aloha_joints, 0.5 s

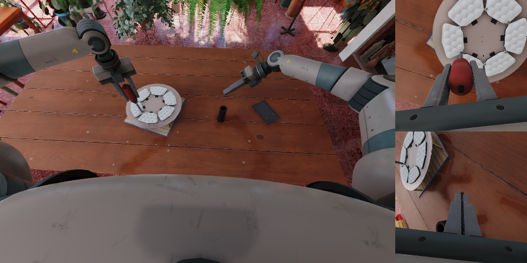R joints 69 41 -90 79 -57 54 -3, 644 -127 116, -7 72 -69, 34 -64 -69, 2. L joints 77 59 -83 117 -98 89 -92, 524 321 202, 0 0 -100, 49 -87 0, 36. Torso joints 766. Base. Camera 117 3 710, 43 2 -90, 5 -100 0
[1.349, 1.028, -1.452, 2.048, -1.709, 1.560, -1.614, 0.28, 1.206, 0.713, -1.565, 1.381, -0.987, 0.948, -0.058, 0.01, 0.766, 0.000, 0.000, 0.000]

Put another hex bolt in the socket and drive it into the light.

[1.344, 1.029, -1.454, 2.049, -1.715, 1.553, -1.614, 0.00, 0.965, 0.513, -1.251, 1.162, -0.869, 1.014, -0.966, 0.00, 0.766, 0.000, 0.000, 0.000]
